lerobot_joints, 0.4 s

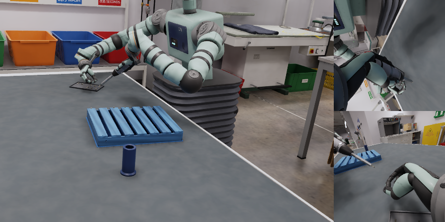R joints 51 49 -48 86 132 -52 9, 512 -76 55, -45 67 -59, 82 57 3, 0, tips 15 35 90, 16 44 91, 5 37 57. L joints 51 48 -29 122 117 -91 -70, 437 67 158, 55 -46 -70, 79 56 25, 25, tips 13 -18 104, 21 -55 105, 4 -56 106. Torso joints 185. Base. Camera 1025 1567 567, -46 -82 -35, -88 46 9
{"right_j1.pos": 50.6, "right_j2.pos": 49.0, "right_j3.pos": -47.5, "right_j4.pos": 86.5, "right_j5.pos": 131.9, "right_j6.pos": -52.1, "right_j7.pos": 9.5, "right_grip.pos": 0, "right_thumb_x.pos": 15.3, "right_thumb_y.pos": 34.8, "right_thumb_z.pos": 89.8, "right_index_x.pos": 15.9, "right_index_y.pos": 44.0, "right_index_z.pos": 91.2, "right_middle_x.pos": 5.4, "right_middle_y.pos": 37.2, "right_middle_z.pos": 56.6, "left_j1.pos": 50.8, "left_j2.pos": 47.9, "left_j3.pos": -28.6, "left_j4.pos": 122.2, "left_j5.pos": 116.9, "left_j6.pos": -90.9, "left_j7.pos": -70.2, "left_grip.pos": 31, "left_thumb_x.pos": 13.0, "left_thumb_y.pos": -17.8, "left_thumb_z.pos": 104.4, "left_index_x.pos": 20.5, "left_index_y.pos": -55.4, "left_index_z.pos": 105.4, "left_middle_x.pos": 4.5, "left_middle_y.pos": -56.1, "left_middle_z.pos": 105.7, "t1.pos": 184.8, "forward.pos": 0.0, "left.pos": 0.0, "turn_left.pos": 0.0}

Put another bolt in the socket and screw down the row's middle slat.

{"right_j1.pos": 50.6, "right_j2.pos": 48.6, "right_j3.pos": -47.7, "right_j4.pos": 86.2, "right_j5.pos": 131.6, "right_j6.pos": -51.8, "right_j7.pos": 9.7, "right_grip.pos": 0, "right_thumb_x.pos": 14.9, "right_thumb_y.pos": 35.5, "right_thumb_z.pos": 89.9, "right_index_x.pos": 15.9, "right_index_y.pos": 42.2, "right_index_z.pos": 90.2, "right_middle_x.pos": 5.3, "right_middle_y.pos": 36.8, "right_middle_z.pos": 57.1, "left_j1.pos": 47.5, "left_j2.pos": 52.5, "left_j3.pos": -24.9, "left_j4.pos": 125.2, "left_j5.pos": 115.0, "left_j6.pos": -86.5, "left_j7.pos": -56.3, "left_grip.pos": 13, "left_thumb_x.pos": 14.7, "left_thumb_y.pos": -43.7, "left_thumb_z.pos": 96.4, "left_index_x.pos": 18.1, "left_index_y.pos": -41.6, "left_index_z.pos": 100.6, "left_middle_x.pos": 4.4, "left_middle_y.pos": -42.5, "left_middle_z.pos": 99.8, "t1.pos": 185.1, "forward.pos": 0.0, "left.pos": -0.2, "turn_left.pos": 0.0}
